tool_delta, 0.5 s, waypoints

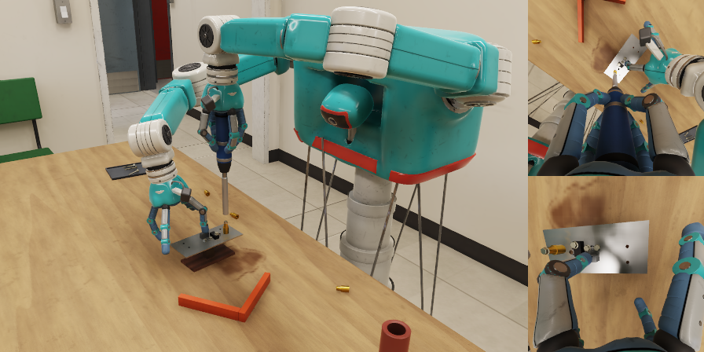R -172 500 892, 24 97 -3, -96 24 13, 87, tips 0 -51 123, 96 0 108, 0 50 123, -97 0 108. L -80 308 905, -1 100 1, -84 -1 -54, 23, tips 0 17 122, 19 0 122, 0 -19 122, -18 0 123. Base. Camera 1315, 0 38 92, 100 -1 0

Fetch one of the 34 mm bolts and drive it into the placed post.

R499502504498500500484t500507500i500500500m500500500r501500500 L500500499500500500485t500470477i460504466m500540467r540500464 B500500500
